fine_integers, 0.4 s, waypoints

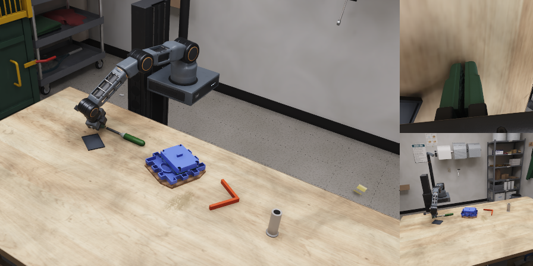R -80 -508 789, -18 56 -81, -17 79 59, 3. Base. Camera 1179 -1848 1964, -39 74 -55, 85 51 8
-7975,-50755,78871,3301,-28601,-9250,266,0,0,0

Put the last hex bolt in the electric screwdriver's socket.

-7516,-50680,78287,3206,-28782,-9375,35,-4,0,7
